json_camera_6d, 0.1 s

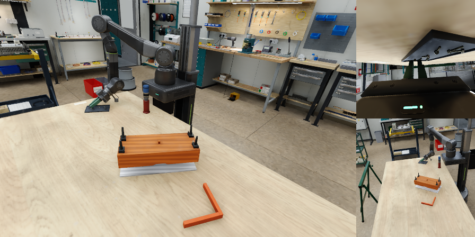R -575 -87 1198, -69 69 -24, 63 41 -66, 10. Base. Camera 552, 7 -88 -48
{"arm": {"position": [-0.575, -0.087, 1.198], "rotation": [0.356, 0.603, 0.714, 0.633, 0.407, -0.659], "gripper": 0.010}, "base": [0.000, 0.000, 0.000]}

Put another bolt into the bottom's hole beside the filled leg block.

{"arm": {"position": [-0.575, -0.084, 1.200], "rotation": [0.362, 0.595, 0.718, 0.632, 0.409, -0.658], "gripper": 0.000}, "base": [0.000, 0.000, 0.000]}
